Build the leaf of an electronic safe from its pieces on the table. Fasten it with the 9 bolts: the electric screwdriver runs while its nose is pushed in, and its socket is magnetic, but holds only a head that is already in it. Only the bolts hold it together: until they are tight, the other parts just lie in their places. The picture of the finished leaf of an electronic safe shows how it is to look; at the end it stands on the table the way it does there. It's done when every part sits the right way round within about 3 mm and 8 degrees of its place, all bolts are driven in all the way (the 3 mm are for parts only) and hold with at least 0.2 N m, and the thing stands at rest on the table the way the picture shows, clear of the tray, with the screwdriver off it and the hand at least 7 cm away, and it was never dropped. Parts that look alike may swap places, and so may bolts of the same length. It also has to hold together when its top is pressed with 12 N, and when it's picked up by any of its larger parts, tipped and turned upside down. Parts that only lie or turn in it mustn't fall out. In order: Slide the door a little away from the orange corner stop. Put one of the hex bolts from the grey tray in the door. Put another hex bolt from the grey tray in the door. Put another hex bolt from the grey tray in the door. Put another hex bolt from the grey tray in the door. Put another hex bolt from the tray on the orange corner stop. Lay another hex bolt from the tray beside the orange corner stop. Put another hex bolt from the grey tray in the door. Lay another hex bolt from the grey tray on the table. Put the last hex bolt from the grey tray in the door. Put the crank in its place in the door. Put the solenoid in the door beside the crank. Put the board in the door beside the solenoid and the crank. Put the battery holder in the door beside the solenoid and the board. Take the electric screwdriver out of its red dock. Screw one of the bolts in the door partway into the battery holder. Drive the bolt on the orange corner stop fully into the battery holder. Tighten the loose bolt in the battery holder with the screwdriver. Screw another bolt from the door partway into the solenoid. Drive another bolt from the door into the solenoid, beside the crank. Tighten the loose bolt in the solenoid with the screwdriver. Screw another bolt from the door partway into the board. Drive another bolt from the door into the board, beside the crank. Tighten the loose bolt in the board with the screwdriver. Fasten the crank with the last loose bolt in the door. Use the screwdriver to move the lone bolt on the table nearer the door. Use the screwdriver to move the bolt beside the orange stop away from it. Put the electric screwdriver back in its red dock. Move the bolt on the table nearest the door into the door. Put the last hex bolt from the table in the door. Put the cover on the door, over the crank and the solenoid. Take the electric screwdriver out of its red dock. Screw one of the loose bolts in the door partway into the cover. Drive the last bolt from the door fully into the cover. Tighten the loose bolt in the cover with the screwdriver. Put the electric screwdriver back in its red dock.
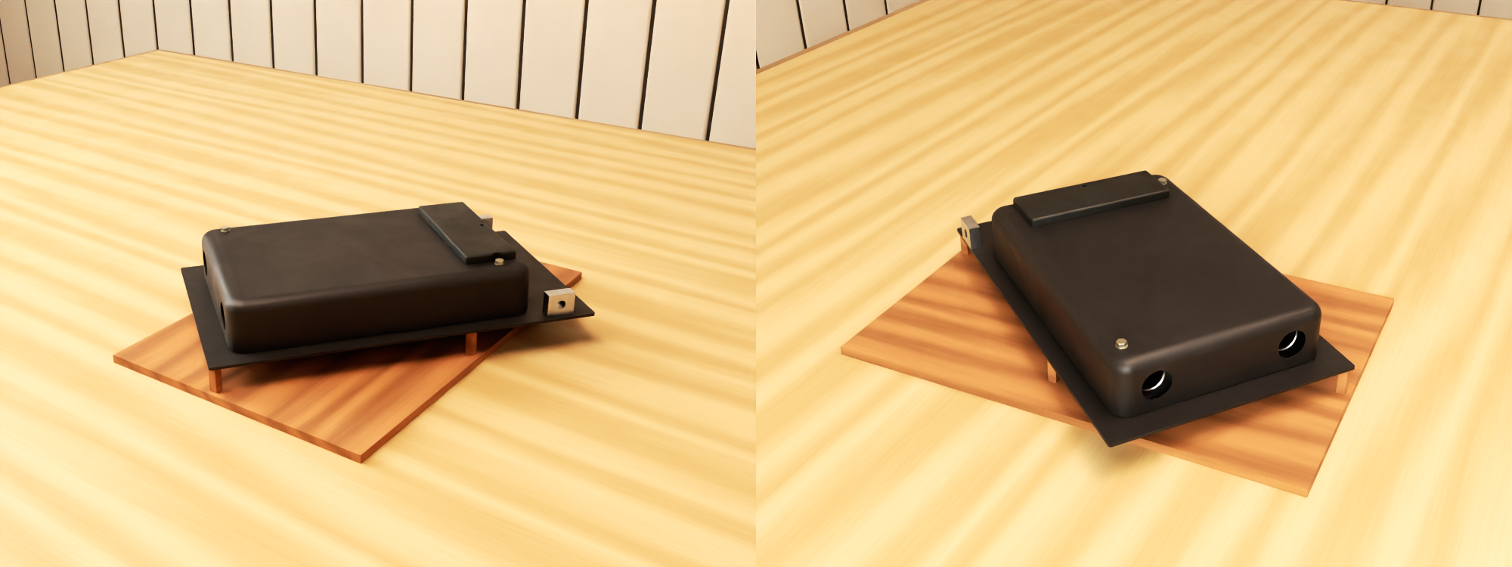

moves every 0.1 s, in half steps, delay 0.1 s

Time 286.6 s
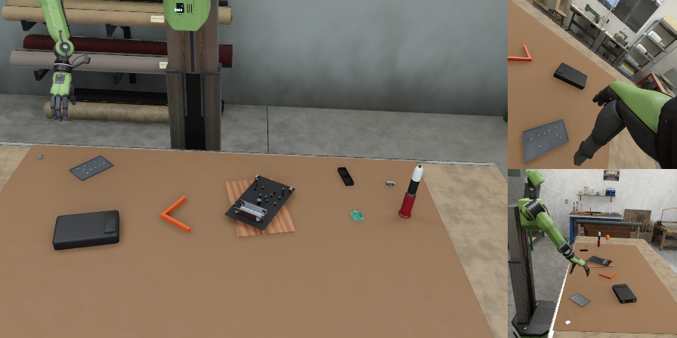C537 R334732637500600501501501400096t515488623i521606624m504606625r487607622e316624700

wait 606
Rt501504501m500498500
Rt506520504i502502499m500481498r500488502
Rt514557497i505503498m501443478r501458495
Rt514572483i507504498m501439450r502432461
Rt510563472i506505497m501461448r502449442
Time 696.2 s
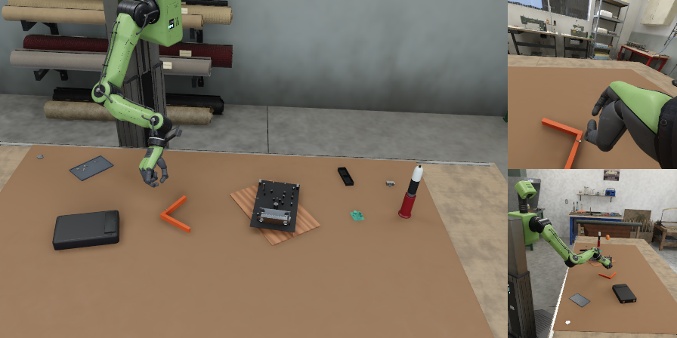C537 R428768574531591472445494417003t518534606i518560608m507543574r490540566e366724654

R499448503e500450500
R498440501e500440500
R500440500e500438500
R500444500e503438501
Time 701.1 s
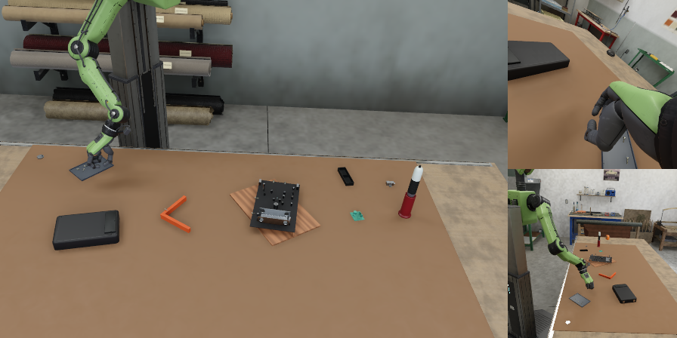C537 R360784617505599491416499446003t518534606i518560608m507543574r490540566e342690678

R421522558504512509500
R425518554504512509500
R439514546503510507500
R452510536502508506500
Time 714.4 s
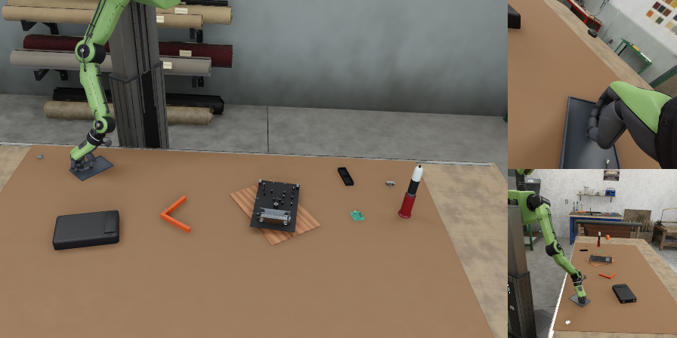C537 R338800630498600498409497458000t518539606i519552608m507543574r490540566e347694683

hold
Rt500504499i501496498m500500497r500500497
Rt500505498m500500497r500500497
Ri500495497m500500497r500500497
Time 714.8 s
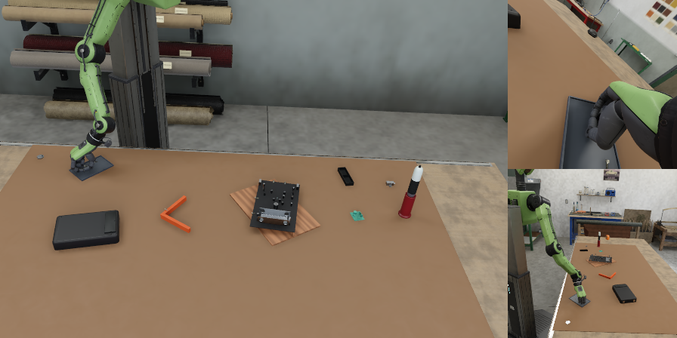C537 R338801630498600498409497458000t518539606i520552608m507543571r490540563e347694683

Rt500503498i500497498m500500497r500500497
Rm500500497r500501498
Rm500501498
Rt500503499
Rm500500501
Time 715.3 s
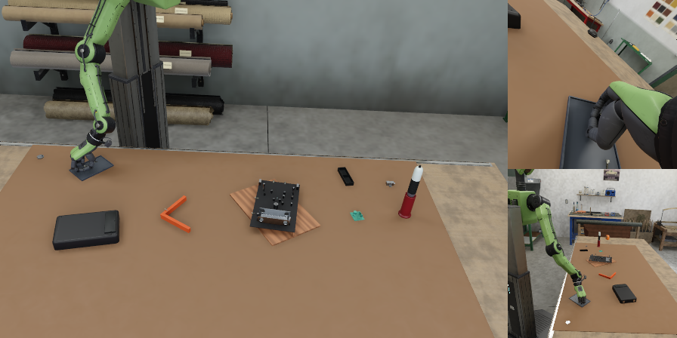C537 R338801630498600498409497458000t518539606i519552607m507544566r490541559e347694683

R500496500
R500492500498500501500
R500488500
R500486500498500501500
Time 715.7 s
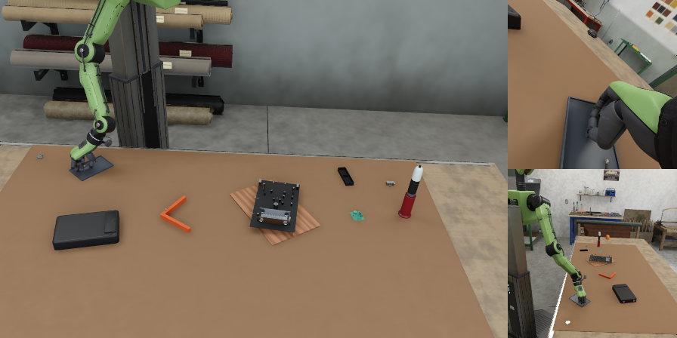C537 R338800630497600498409497458000t518539606i519552608m507544567r490541559e345694683

R500480500497500503500
R499472498497498503500
R500464500494498502500
R501464502494498502500
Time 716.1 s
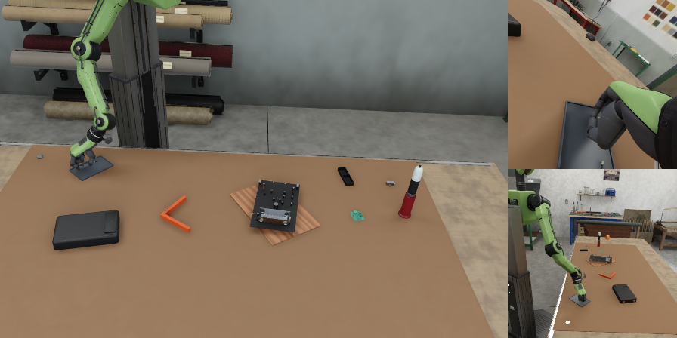C537 R338796630496600496409495458000t518539606i519552608m507544567r490541559e342692684

R501476502
R500490500t501504498i501496498
Rt501505498m500501499r500501499
Ri501495497m500501498
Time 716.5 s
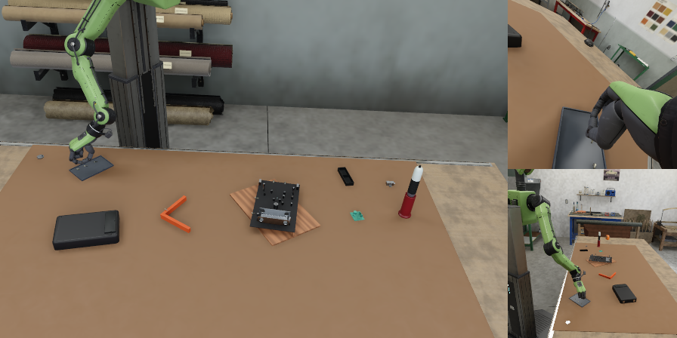C537 R338790630495600494410493457000t518539606i519552608m507544567r490541559e337689684

Rt501506497i501494497m500500497r500501498
Rm500500497
Rr499501498
Rm500501499
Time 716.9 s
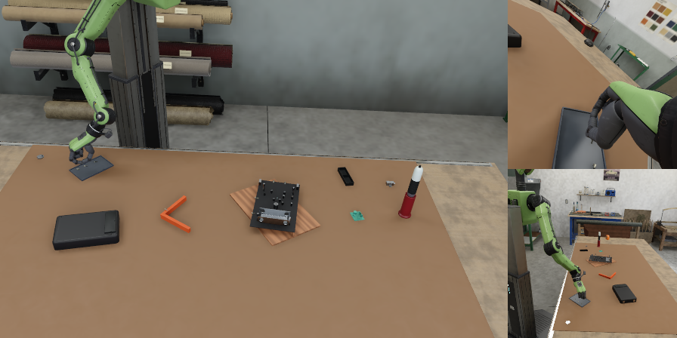C537 R338790630495600494410493457000t518539606i520552608m507544564r490542557e337689684

E510500
E535502
E569504
E598506
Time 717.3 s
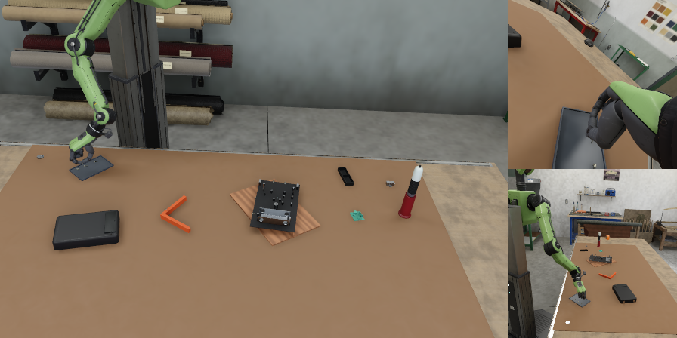C537 R338791630495600494410493457000t518539606i520551608m507545563r489543556e337689684

E611506
E603505
E575504
hold
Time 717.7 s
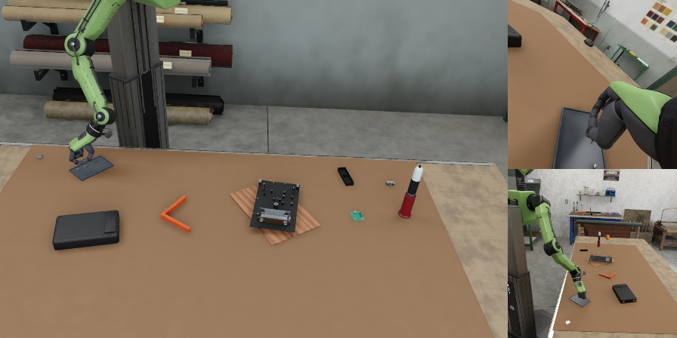C537 R338791630495600494410493457000t518539606i520551608m507545563r489543556e337689684

hold
hold
hold
hold
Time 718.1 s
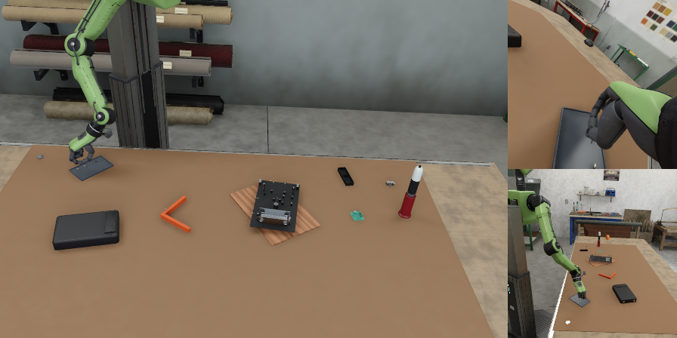C537 R338791630495600494410493457000t518539606i520551608m507545563r489543556e337689684

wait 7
R506500499
R525496488500496498500
R548490475499494496500
R571484459497492493500
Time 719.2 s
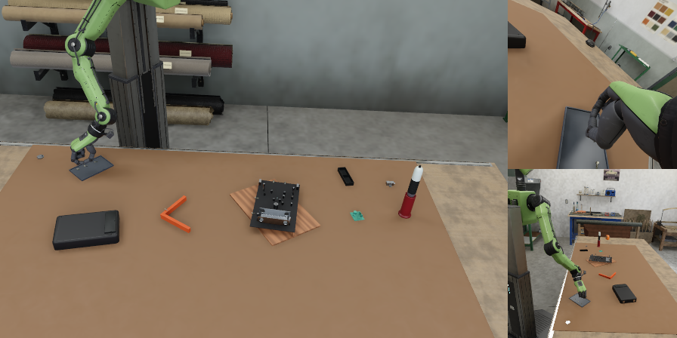C537 R342790627496600493411494456000t518539606i520551608m507545563r489543556e338689683

R587480450498490491500
R592474449498488491500
R593468451496486491500
R591462452496486491500
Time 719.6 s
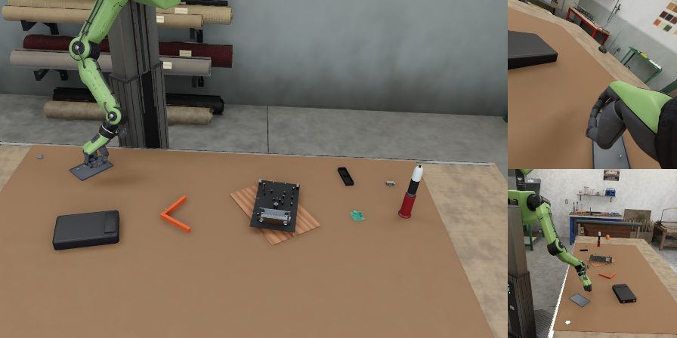C537 R358786618502600492414497450000t518539606i520551608m507545563r489543556e343691679

R593458453496488491500
R588456454495488493500
R586452454495486493500
R586450456493486493500
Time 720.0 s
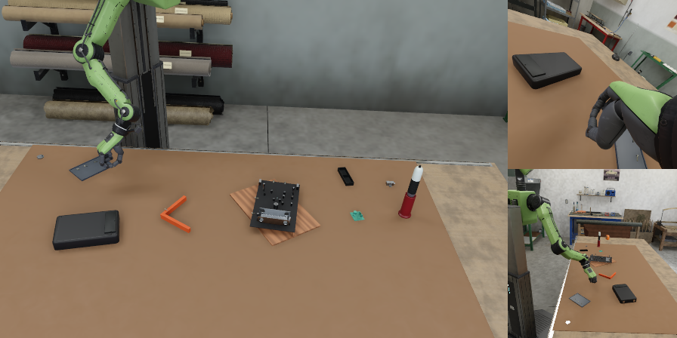C537 R380775607509599489419501441000t518539606i520551608m507545563r489543556e349691673

R587448460494488491500
R583446461493488493500
R579442460493486493500
R577438462493486493500
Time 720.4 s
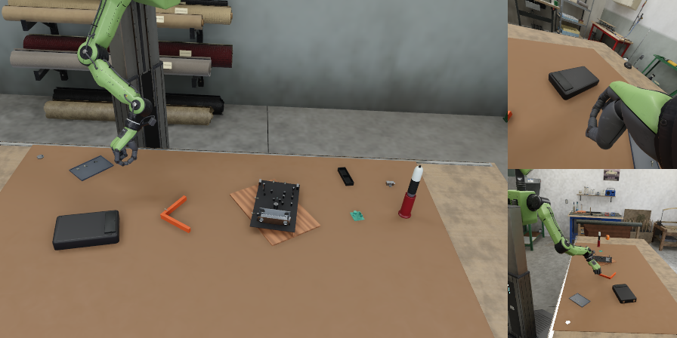C537 R395766600515598486425502434000t518539606i520551608m507545563r489543556e354691669

R576434466493488493500
R578430468493488493500t501507496
R576428468493486495500
R572424467491486494500
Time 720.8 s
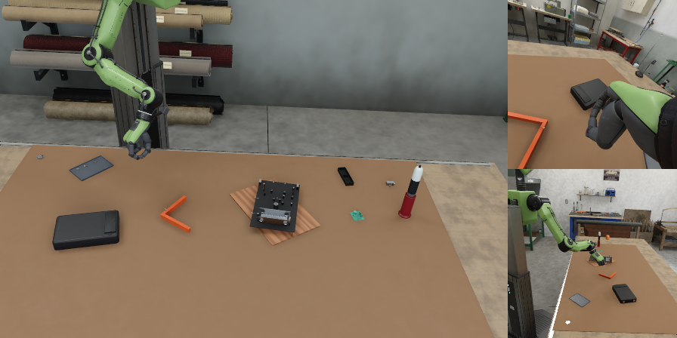C537 R413750592522596482432502427000t518539606i520551608m507545563r489543556e361690663

R567420468491488494500
R561416471491488494500
R558414473489488496500
R558410477489488496500
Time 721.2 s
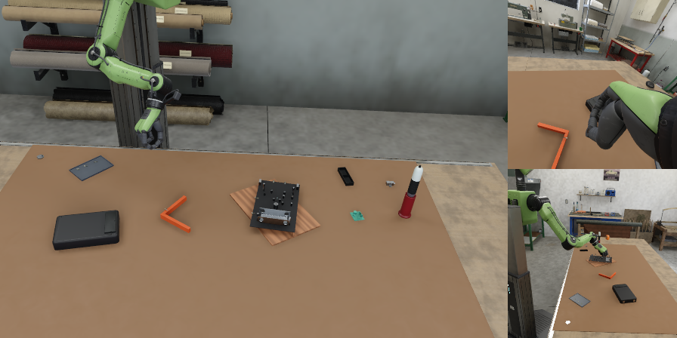C537 R427733585527594478439499421000t518539606i520551608m507545563r489543556e367688657

R557412479491488496500
R548422483491490496500
R537438487493492497500
R520464494
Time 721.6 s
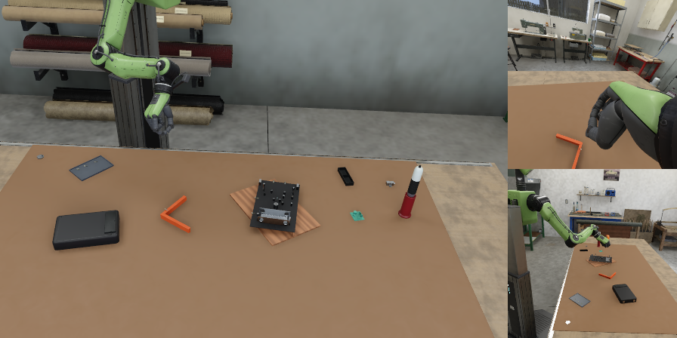C537 R437717581531591474445496417000t518539606i520551608m507545563r489543556e372685653

hold
hold
hold
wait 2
R500504500
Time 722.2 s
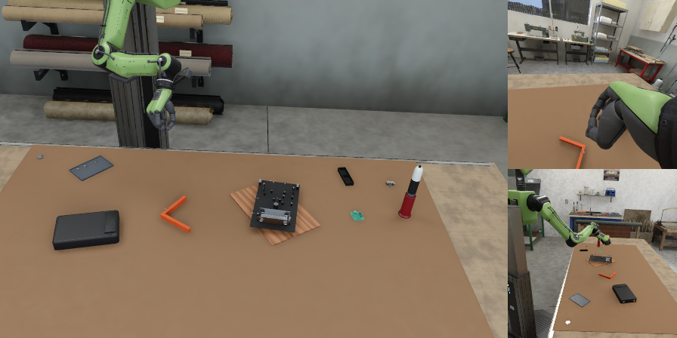C537 R438715581532591474445495417000t518539606i520551608m507545563r489543556e373685653

R500510500e498512500
R500520500e498522500
R502528500e500532500
R502536500e500538500
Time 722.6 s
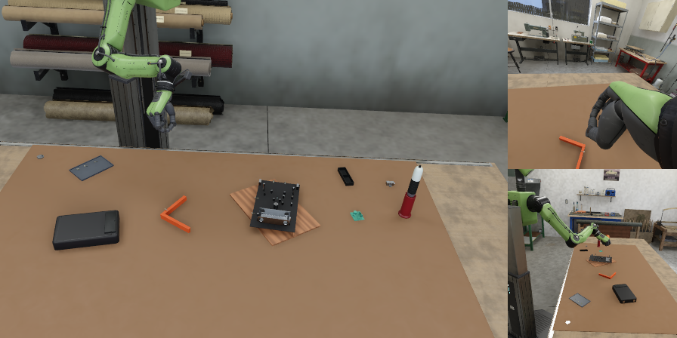C537 R437717581532591474445495417000t518539606i520551608m507545563r489543556e373687653

R502544500e500546500
R500552500e498552500
R500558500e498558500
R500564500e498566500
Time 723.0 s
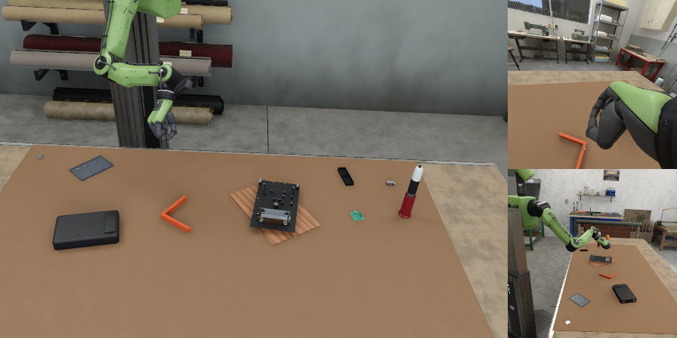C537 R438726581532591474445496417000t518539606i520551608m507545563r489543556e373696653

R500570500e498576498
R502574500e499586496
R502576502e499596494
R502578502e500606492
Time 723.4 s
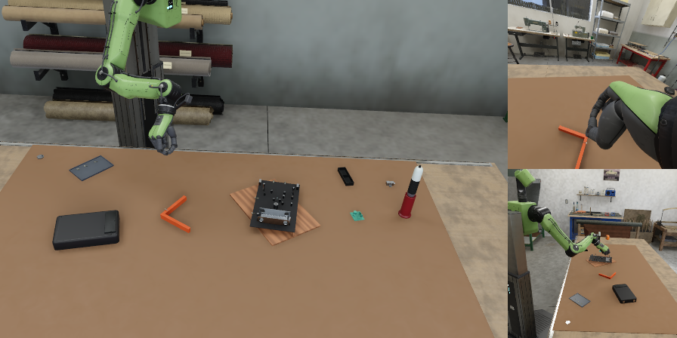C537 R438742581533591476446497416000t518539606i520551608m507545563r489543556e373710654

R502580500e498618487
R502580500493502503500e499628484
R502580500e498636481
R502578502e496646477
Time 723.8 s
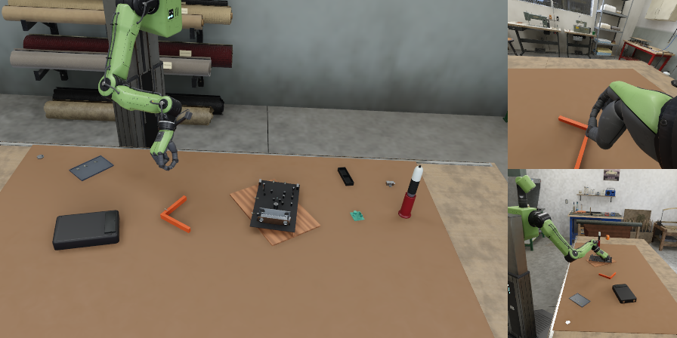C537 R438759581534591478446500416000t518539606i520551608m507545563r489543556e373721656

R502576502e497652475
R504570501i500495497e496658471
R502578500e496670469
R502608500e496696471
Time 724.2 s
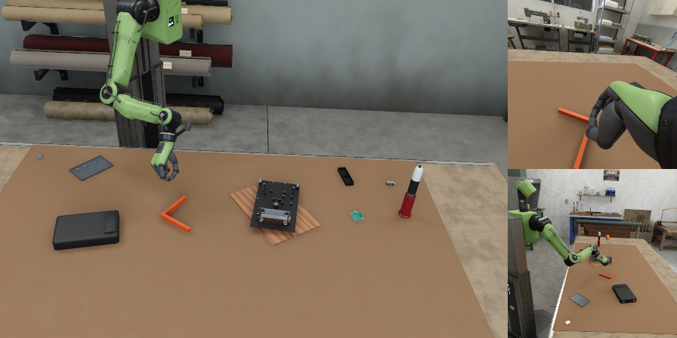C537 R438766581535591479447501415000t518539606i519551608m507545563r489543556e373726656

R502628500e496716471
R502646498e497732471
R502658500e497746471
R502666500e497756471
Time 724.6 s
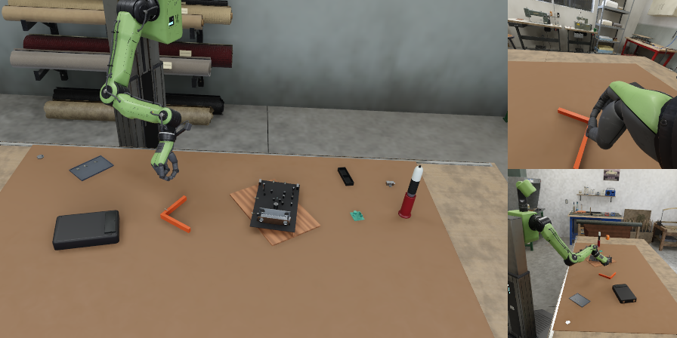C537 R437766581535591479447501415000t518539606i519551608m507545563r489543556e373725656

R502672500e497762471
R502674500e497762471
Re497762471
Re497762471
Re497762471
Re497762471
Re497762471
Re497762471
R502672500e497760471
R502662500e497752471
R502648500e497738471
R502628500e497718471
R502604500e497694471
R502578500e497666471
R502548500e497638471
R502518500e497608471
R502488500e497578471
R504454501e497542471
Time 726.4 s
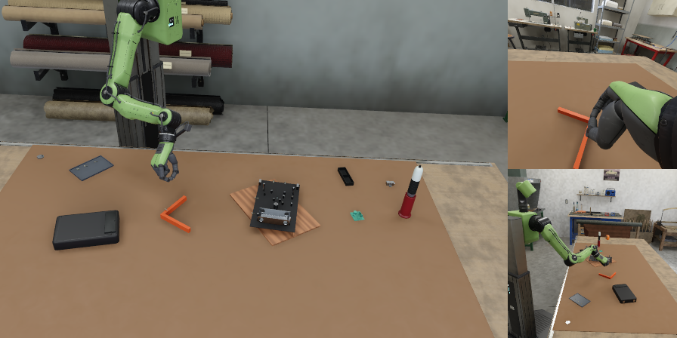C537 R437768581534592479447500415000t518539606i519551608m507545563r489543556e373726656

R504430499
R502440500e502470490
R500448500e500452498
R498464502e499456504
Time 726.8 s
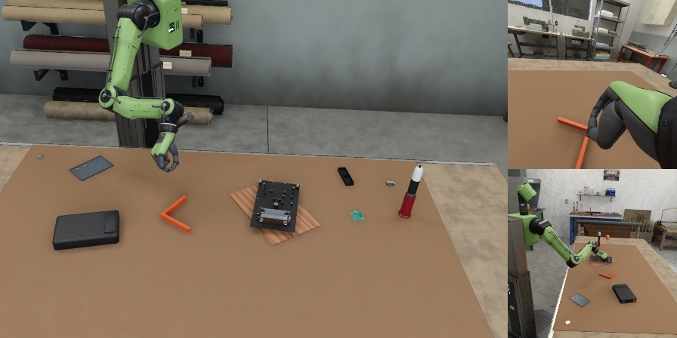C537 R438754581532591473445495417000t518539606i519551608m507545563r489543556e373725652

R498482502
hold
hold
hold
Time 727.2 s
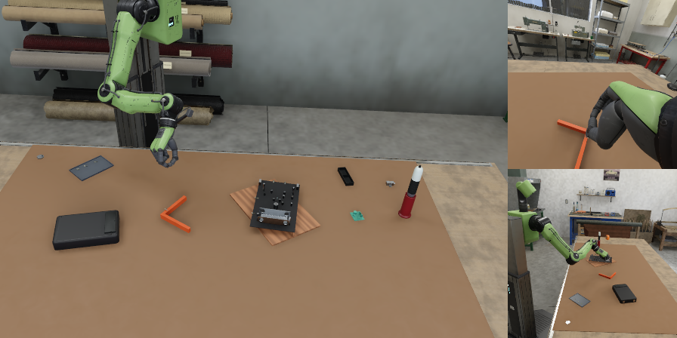C537 R438752581532591474445495417000t518539606i519551608m507545563r489543556e373723652

hold
hold
R500500500
R500504500
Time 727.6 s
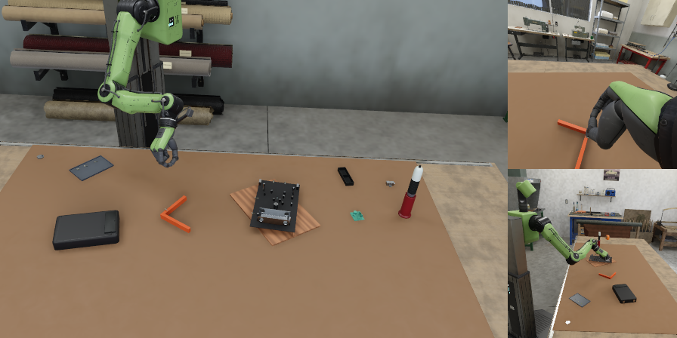C537 R438752581532591474445495417000t518539606i519551608m507545563r489543556e373723652

R500514500
R500530500e500528502
R500546500e500548500
R502556500e502564498
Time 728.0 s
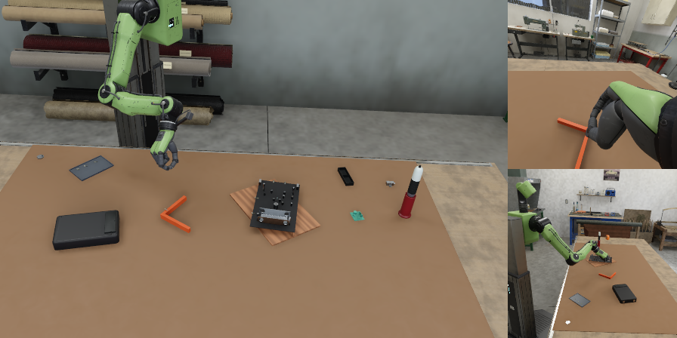C537 R437756581532591474445496416000t518539606i519551608m507545563r489543556e373724653

R502556500e502564498
R502552500e501562496
R500542502i501495498e501554496
R502524500e501540496
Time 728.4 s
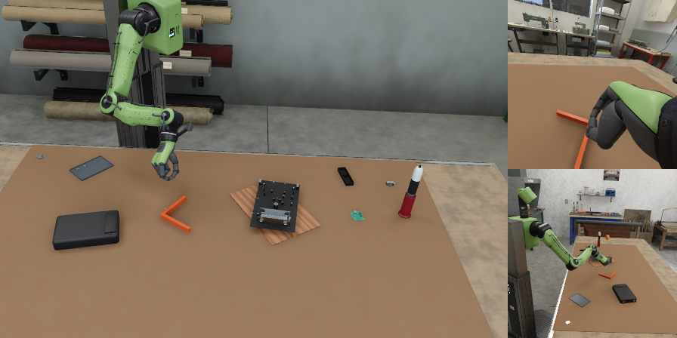C537 R437769581532591475445496416000t518539606i519551608m507545563r489543556e373737653

R502508500
Rt501507495
hold
hold
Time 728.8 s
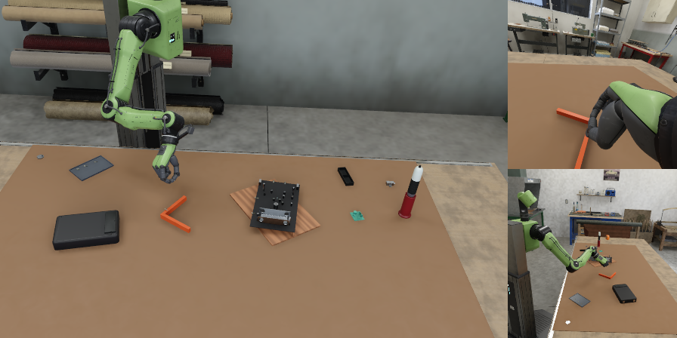C537 R438769581532591474445495416000t518539606i519551608m507545563r489543556e373740653

hold
hold
R500504500
R500516500e500514500
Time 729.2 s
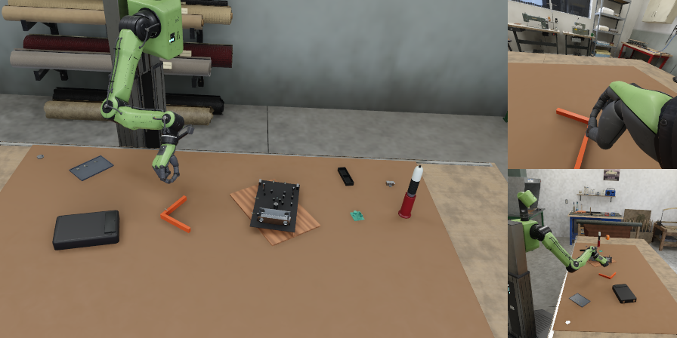C537 R438770581532591474445495416000t518539606i519551608m507545563r489543556e373740653

R500532500e500532500
R500548500e500550500
R502554500e500556500
R502556500e500560500
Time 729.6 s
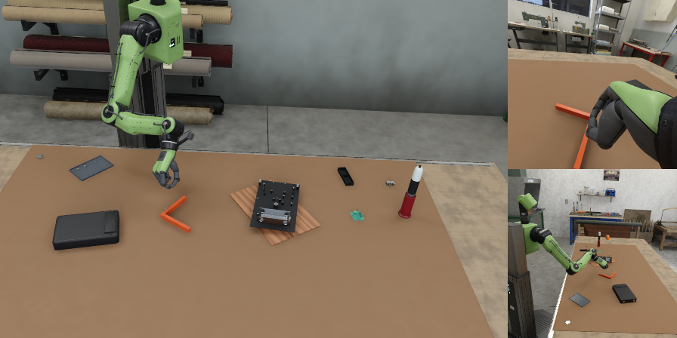C537 R438777581532591474445495416000t518539606i519551608m507545563r489543556e373745653

R500552502e500558498
R500542502e500548498
R500524500
hold
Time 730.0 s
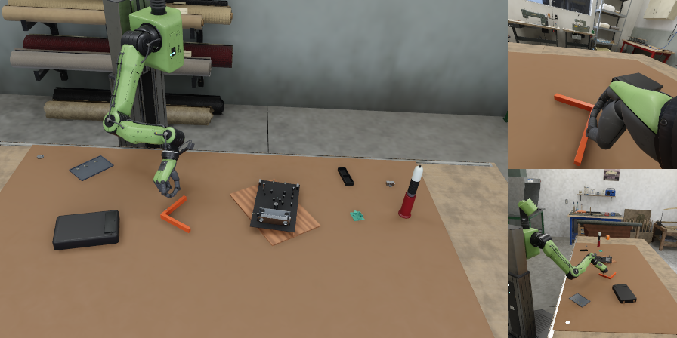C537 R437787581532591474445496416000t518539606i519551608m507545563r489543556e373756653

hold
hold
hold
hold
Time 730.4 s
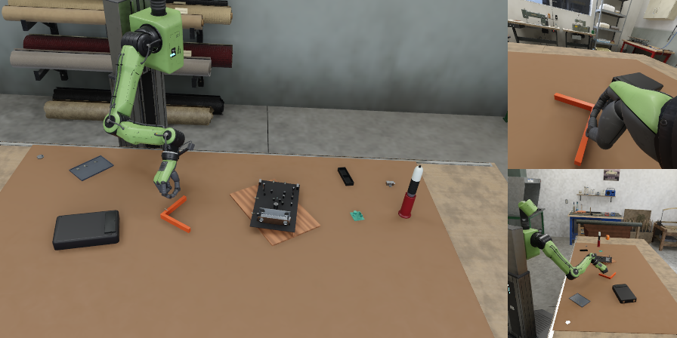C537 R438787581532591474445495416000t518539606i519551608m507545563r489543556e373757653

hold
hold
R502496500
R502494500
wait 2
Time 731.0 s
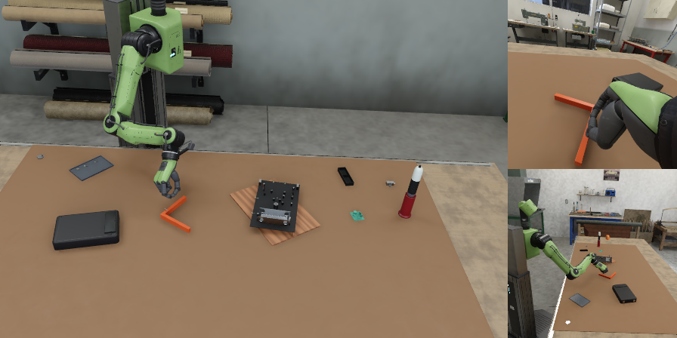C537 R438787581532591474445496416000t518539606i519551608m507545563r489543556e373757653

hold
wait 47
R500510500500500500500i501496498
R498520500
R498526500502500498500
